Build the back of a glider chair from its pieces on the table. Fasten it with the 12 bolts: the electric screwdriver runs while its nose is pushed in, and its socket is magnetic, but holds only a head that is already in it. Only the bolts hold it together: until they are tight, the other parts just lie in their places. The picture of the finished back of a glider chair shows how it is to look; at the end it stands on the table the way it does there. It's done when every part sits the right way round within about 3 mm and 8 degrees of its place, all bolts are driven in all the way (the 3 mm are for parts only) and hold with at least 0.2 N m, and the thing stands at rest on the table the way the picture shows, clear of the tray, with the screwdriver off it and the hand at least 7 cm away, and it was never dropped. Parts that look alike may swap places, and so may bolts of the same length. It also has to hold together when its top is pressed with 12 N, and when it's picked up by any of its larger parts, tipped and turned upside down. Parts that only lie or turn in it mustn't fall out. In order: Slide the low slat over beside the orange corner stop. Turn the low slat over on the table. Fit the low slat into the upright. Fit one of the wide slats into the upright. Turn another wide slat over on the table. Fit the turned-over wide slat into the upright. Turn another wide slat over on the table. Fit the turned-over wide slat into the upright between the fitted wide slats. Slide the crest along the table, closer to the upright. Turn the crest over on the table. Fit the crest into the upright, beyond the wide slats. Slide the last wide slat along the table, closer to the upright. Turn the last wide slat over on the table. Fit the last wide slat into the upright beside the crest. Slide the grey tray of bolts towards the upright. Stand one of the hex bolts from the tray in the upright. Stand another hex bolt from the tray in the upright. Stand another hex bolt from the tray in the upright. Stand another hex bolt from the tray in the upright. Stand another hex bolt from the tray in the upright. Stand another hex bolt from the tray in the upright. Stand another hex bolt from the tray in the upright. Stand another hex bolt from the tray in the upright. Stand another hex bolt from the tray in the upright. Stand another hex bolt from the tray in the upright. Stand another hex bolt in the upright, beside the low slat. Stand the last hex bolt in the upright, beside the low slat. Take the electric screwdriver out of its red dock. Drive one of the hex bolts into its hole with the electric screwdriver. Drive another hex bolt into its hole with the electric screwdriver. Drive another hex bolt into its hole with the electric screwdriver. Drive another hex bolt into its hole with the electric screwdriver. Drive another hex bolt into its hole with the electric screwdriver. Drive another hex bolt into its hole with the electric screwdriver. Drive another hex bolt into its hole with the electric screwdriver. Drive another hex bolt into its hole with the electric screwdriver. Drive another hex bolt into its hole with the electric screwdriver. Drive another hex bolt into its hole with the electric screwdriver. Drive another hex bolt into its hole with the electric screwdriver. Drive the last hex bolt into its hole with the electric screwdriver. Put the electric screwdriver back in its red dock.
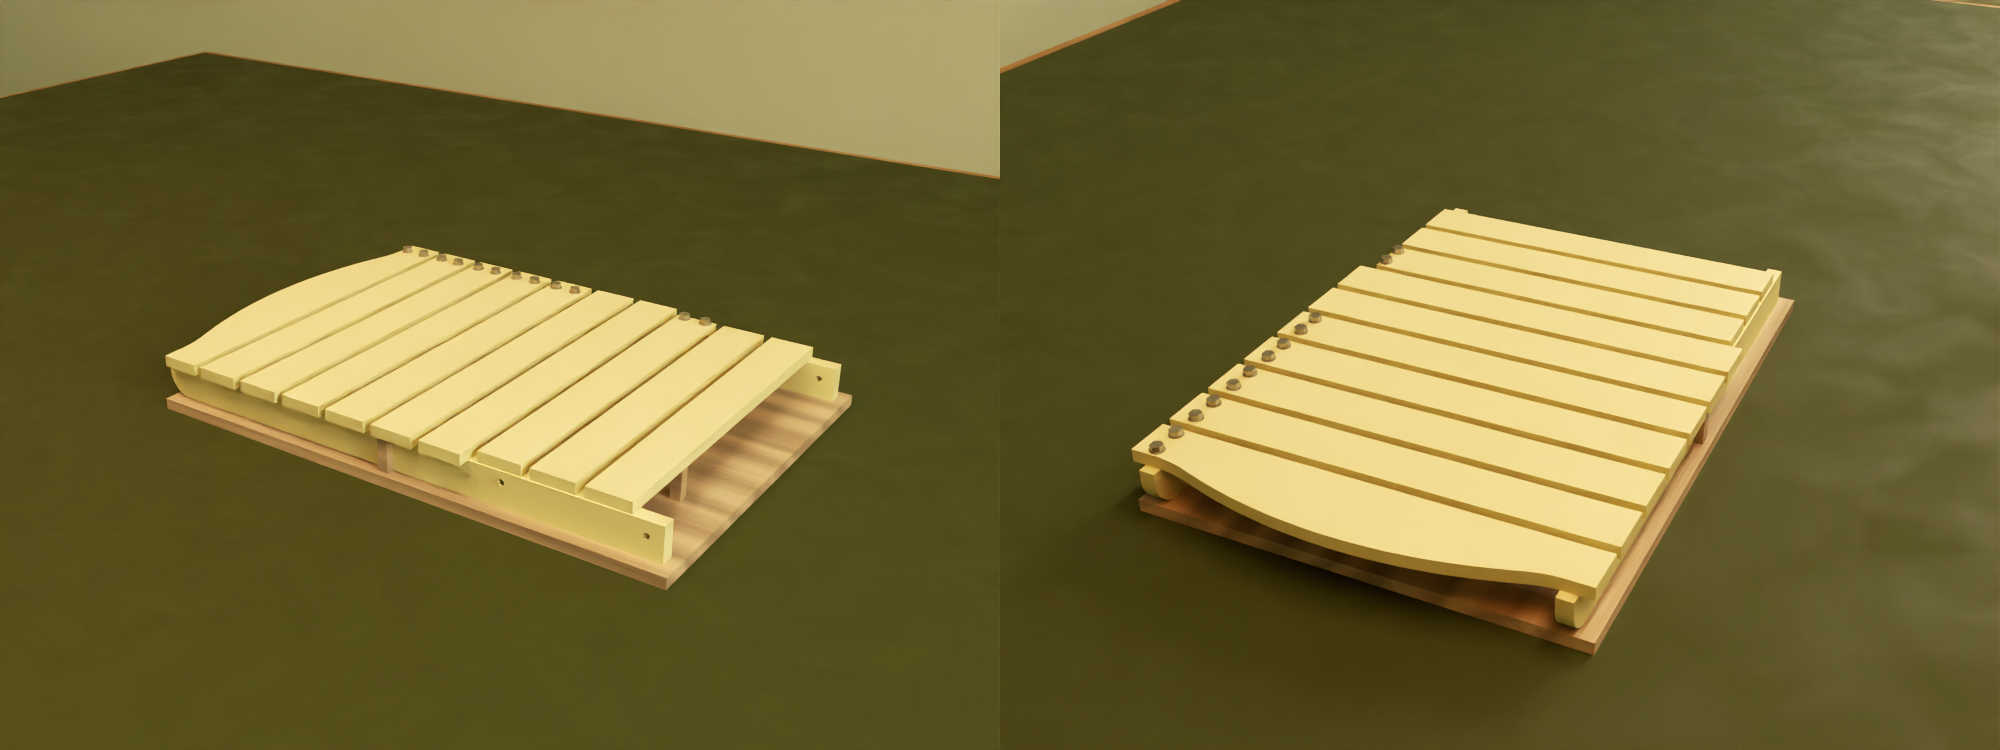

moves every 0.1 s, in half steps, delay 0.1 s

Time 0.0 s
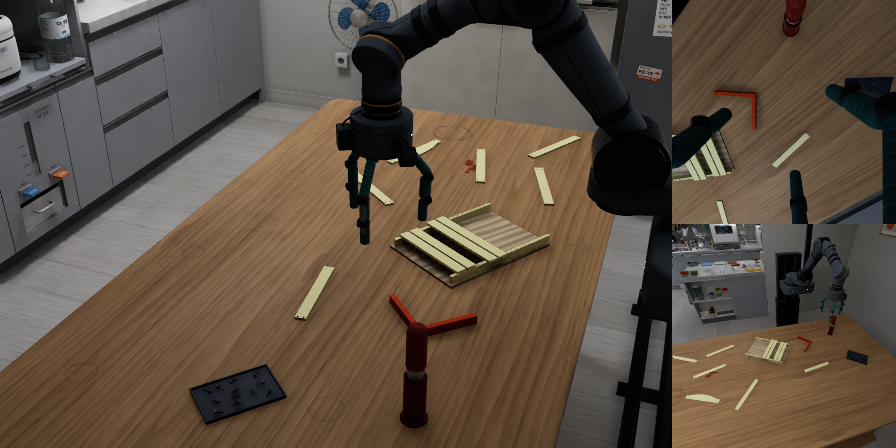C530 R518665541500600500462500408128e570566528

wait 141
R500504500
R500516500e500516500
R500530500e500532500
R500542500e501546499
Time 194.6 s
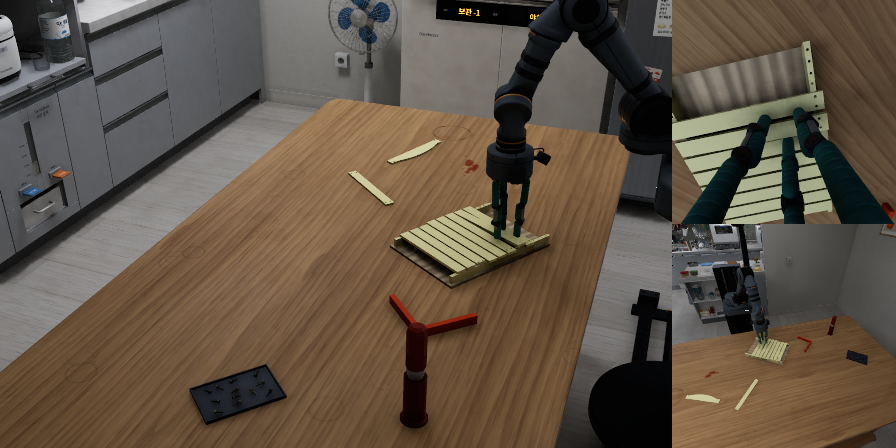C530 R594725639503600497591496458035e620600642

R503500500
hold
R501500501
hold
R499502501
R497502500
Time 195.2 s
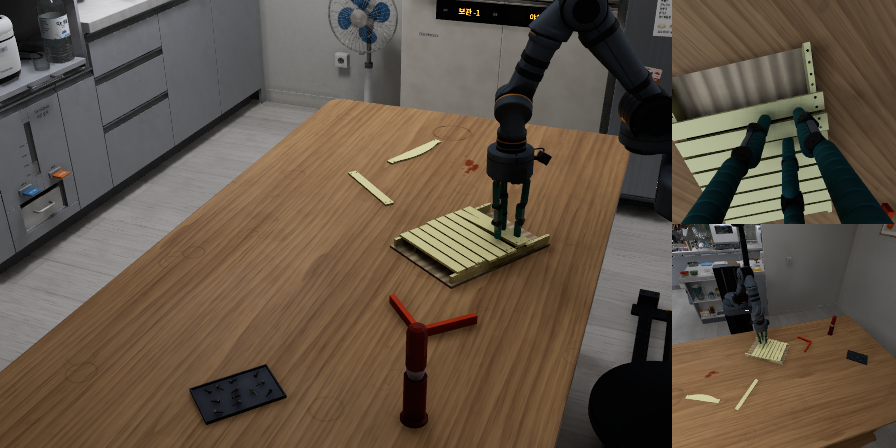C530 R594725640503600497591496459035e620599642

R497500497
hold
R500500497
hold
R501502499500500500515
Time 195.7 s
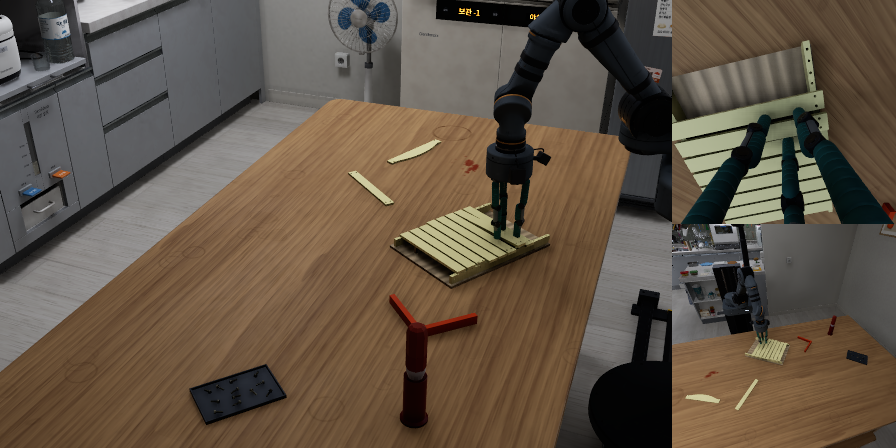C530 R594725639503600497591496458035e620600642

R503500500500500500507
hold
hold
hold
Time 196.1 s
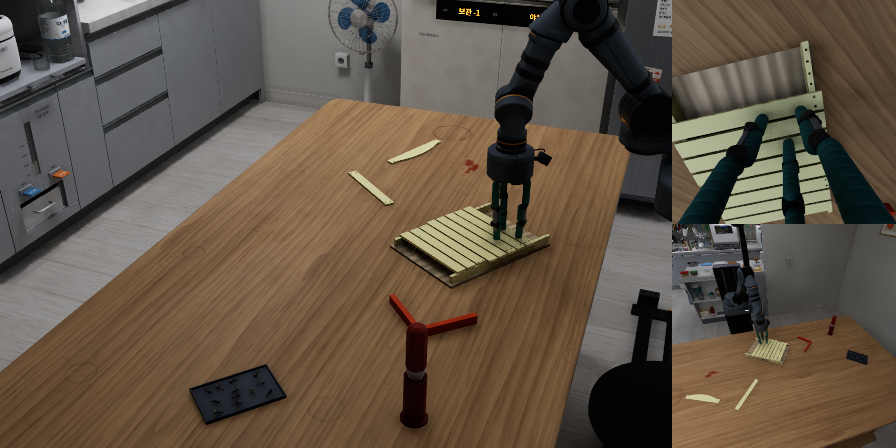C530 R594725639503600497591496458043e620600642

hold
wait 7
R500498500
R499494501
R496486501
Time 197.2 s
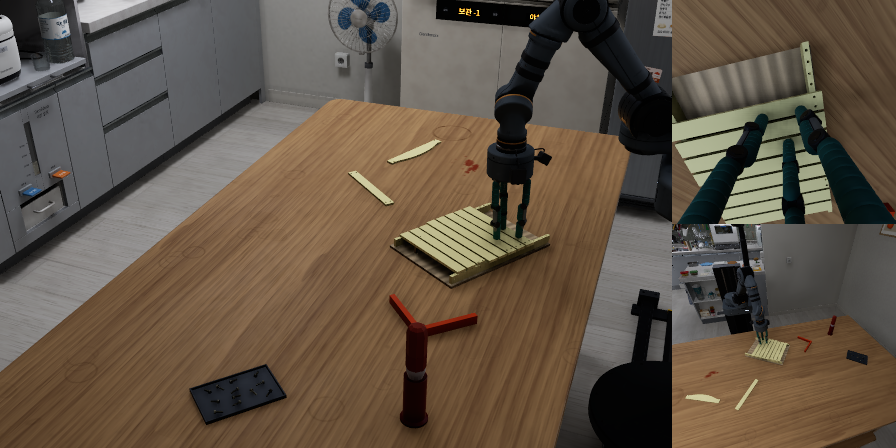C530 R594725639503600497591496458043e620599642

R494478503
R487468504501500501500
R476460507503500503507
R469460508504500501500
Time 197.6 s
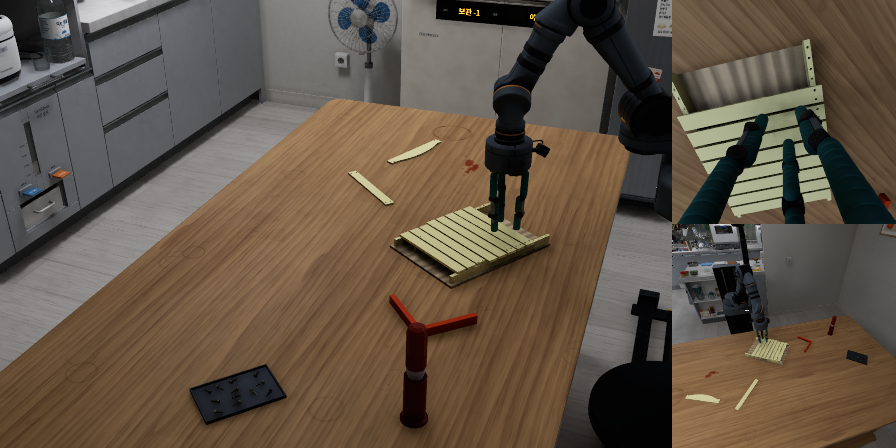C530 R592719640502600497591497458043e623597642

R464466509504500501500
R470474507503500503500
R480482505503500503500
R490490504
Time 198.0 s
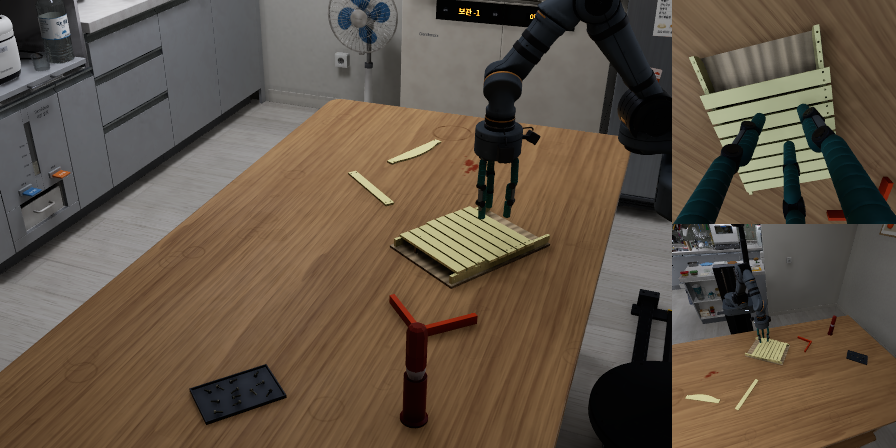C530 R585712642500600500591500458050e626596642

hold
hold
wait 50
B500499500
B500492500
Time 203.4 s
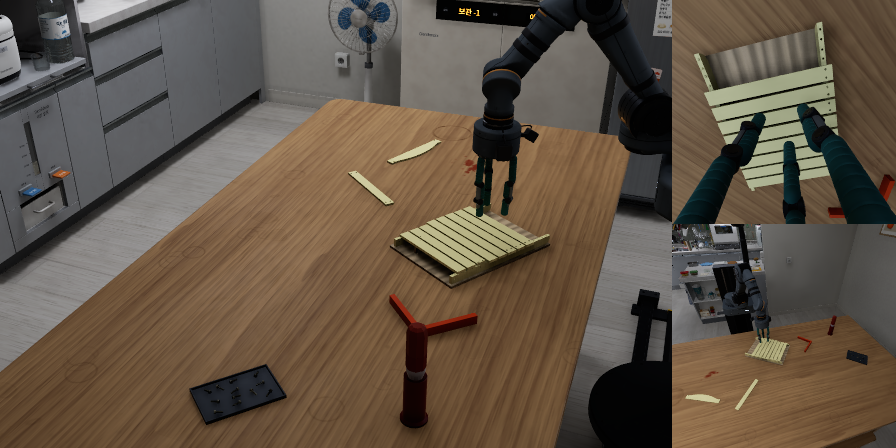C530 R585712642500600500591500458050e626595642

B500478500
B500462500
B500451499
B500444499
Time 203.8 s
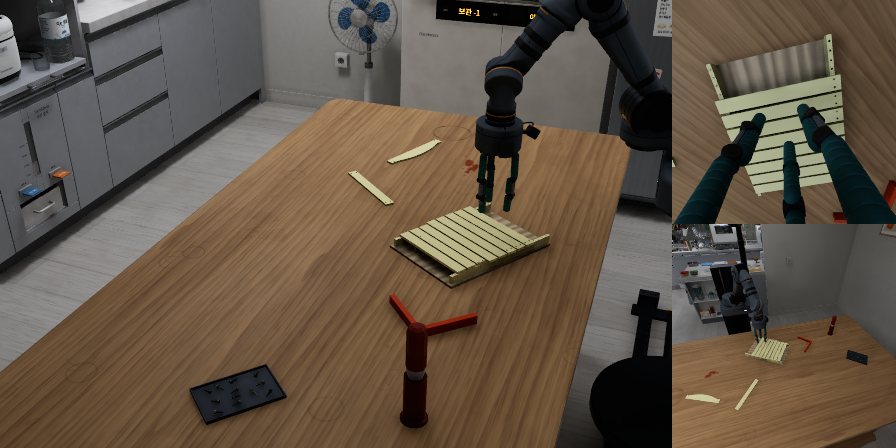C530 R588712649500600501591500458050e629596650

B500444500
B500448500
B500458500
B500471500
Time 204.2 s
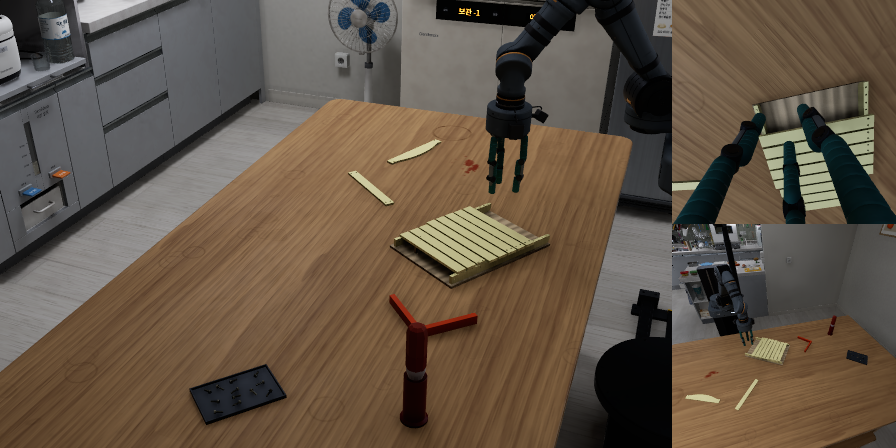C530 R597712672500600500591500458050e638595672

B500487500
hold
hold
hold
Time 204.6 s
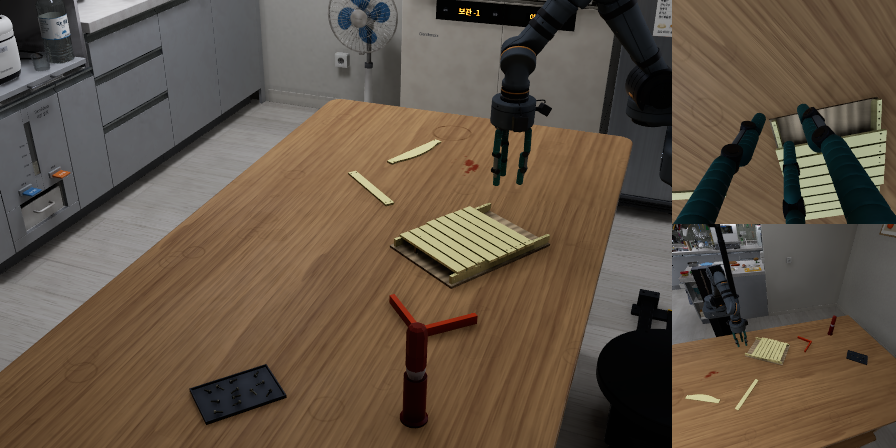C530 R600712680500600500591500458050e641595680

hold
hold
hold
hold
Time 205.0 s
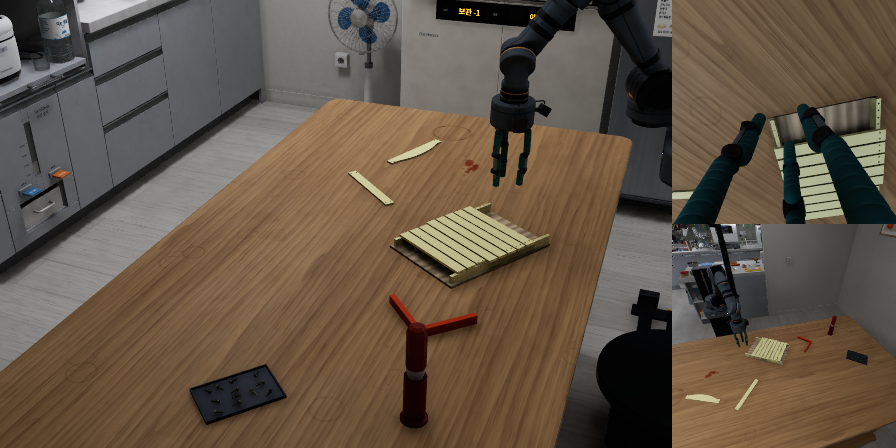C530 R600712679500600500591500458050e641595679

hold
hold
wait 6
R497500506500502500516
R491500517499506501500
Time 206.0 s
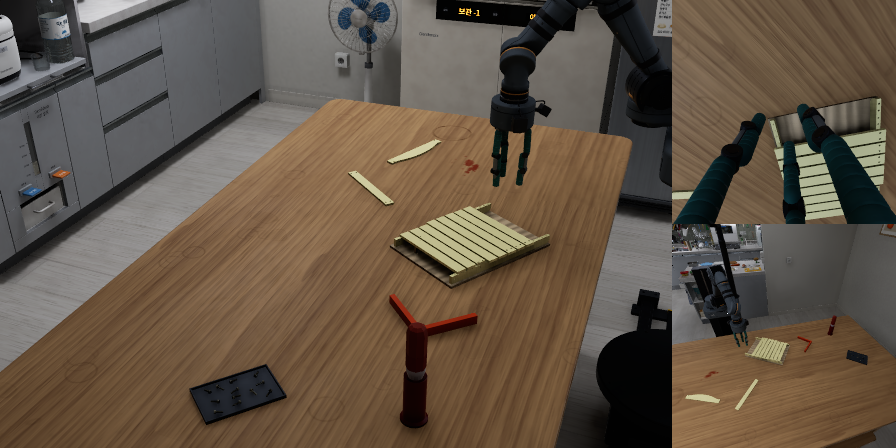C530 R600712679500600500591500458050e641595679

R484500535497514503500
R474502553496522504500
R466500569494530506500
R462500579493532507500
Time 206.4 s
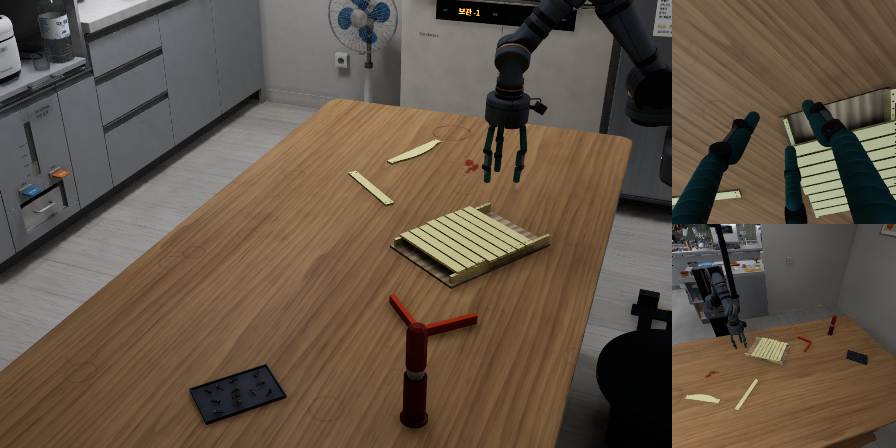C530 R596712686498600499586501449066e640596684

R462498584493534507500
R460498586494534508500
R460498586496536510500
R460496583496536510500
